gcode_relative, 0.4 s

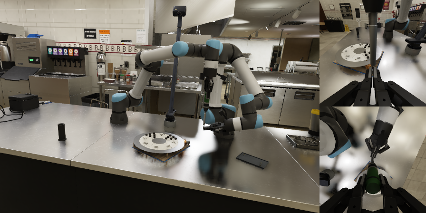R 344 261 342, 1 -1 -100, 98 21 1, 30. L 347 283 137, -9 -95 -30, -100 9 0, 2. Camera 1476 231 532, -95 -21 -25, -23 97 5

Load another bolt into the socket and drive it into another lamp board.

T1 G91 G1 X1.6 Y0.8 Z-6.6 A0.0 B0.0 C0.0 S0.0
T2 G91 G1 X0.0 Y0.0 Z0.9 A0.0 B0.0 C0.0 S0.0
